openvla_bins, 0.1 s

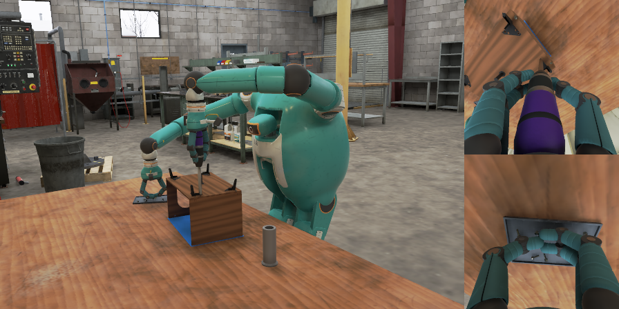R -339 191 1826, 5 97 23, -98 10 -19, 0, tips 0 -5 128, 12 5 129, -12 5 129. L -109 9 1332, 1 98 21, -32 20 -93, 21, tips 0 19 144, 12 -20 146, -12 -18 146. Base. Camera 1319, -3 -98 -20

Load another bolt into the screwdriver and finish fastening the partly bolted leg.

128 126 128 128 128 128 0 128 128 128 128 128 128 128 128 128 128 129 128 128 128 128 12 128 128 128 128 128 128 128 128 128 128 128 128
